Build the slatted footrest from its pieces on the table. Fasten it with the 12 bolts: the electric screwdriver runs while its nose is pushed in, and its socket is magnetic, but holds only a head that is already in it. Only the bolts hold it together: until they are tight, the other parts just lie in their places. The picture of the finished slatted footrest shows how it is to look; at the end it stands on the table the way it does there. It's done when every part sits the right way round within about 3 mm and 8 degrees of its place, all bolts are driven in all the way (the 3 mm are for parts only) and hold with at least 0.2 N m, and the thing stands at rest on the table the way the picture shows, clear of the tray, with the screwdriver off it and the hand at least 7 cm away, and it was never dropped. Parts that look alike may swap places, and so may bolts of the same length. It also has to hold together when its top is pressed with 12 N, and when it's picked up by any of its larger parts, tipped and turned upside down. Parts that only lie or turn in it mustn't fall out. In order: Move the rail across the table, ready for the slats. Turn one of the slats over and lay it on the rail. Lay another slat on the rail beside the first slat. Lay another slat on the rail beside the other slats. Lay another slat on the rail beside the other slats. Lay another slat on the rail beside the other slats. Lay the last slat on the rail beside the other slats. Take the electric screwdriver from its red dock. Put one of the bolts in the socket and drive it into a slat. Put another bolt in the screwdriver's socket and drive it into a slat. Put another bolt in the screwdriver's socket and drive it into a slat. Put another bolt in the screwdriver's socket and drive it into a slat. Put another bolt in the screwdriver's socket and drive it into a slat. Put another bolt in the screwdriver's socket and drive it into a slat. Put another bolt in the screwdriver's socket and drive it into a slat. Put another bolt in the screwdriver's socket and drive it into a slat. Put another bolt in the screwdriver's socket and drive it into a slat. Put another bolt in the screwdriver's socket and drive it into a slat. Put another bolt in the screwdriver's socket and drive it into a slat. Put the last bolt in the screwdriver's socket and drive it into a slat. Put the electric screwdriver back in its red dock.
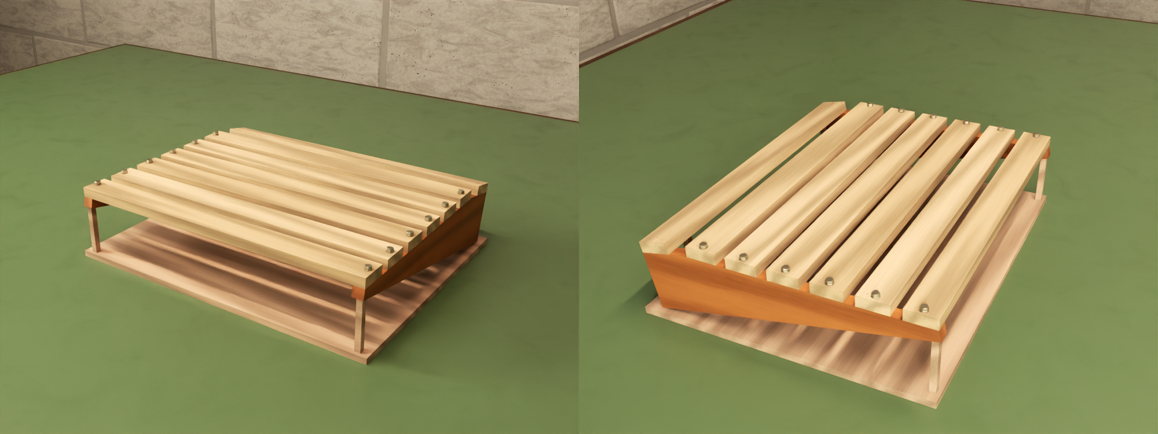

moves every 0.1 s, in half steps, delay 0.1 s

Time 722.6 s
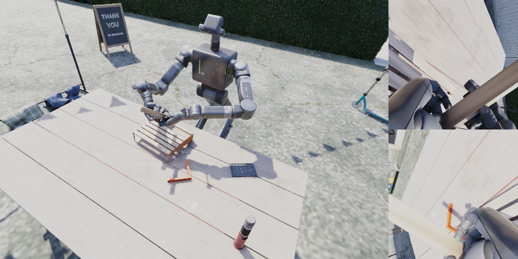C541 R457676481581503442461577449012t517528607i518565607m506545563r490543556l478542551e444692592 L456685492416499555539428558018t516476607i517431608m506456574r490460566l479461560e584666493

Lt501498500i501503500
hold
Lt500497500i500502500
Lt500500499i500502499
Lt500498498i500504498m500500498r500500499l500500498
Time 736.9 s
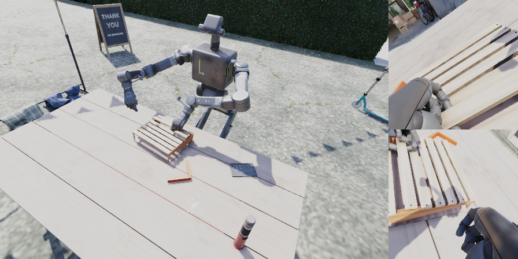C541 R409707541518597518517515403027t516518606i516576607m506543574r490540566l479539559e419675624 L479720500487599502563507577011t517472606i518436608m506455563r490457556l478458551e573652491

L502504499489500485500
L502502500489500485500
L502500500491500487500
L503500503494500492500
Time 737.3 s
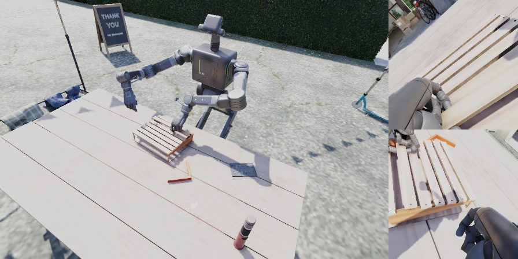C541 R408707541520596517516514402027t516518606i516576607m506543574r490540566l479539559e419676625 L479721500497600495564505577011t517472606i518436608m506455563r490457556l478458551e567650492

L503500503495500495500
hold
hold
R502498500498500500500
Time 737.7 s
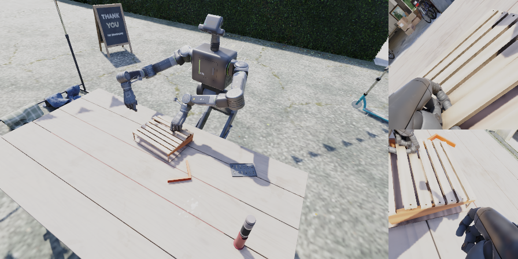C541 R408707541520596517516514402027t516518606i516576607m506543574r490540566l479539559e419676625 L480721500500600493564506577011t517472606i518436608m506455563r490457556l478458551e564650492

hold
hold
hold
R504496501
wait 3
R502498500
hold
L503498503500498500500
L503498505
